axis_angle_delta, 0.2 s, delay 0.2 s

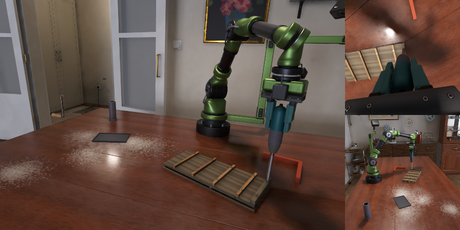R 429 221 199, -5 2 -100, 37 93 0, 35. Camera 1030 119 371, -91 -30 -27, -32 95 3

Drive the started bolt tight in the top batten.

position: 0.0 -0.1 -0.7; rotation: -0.17 -0.69 -0.70 0.2; gripper: 2.5
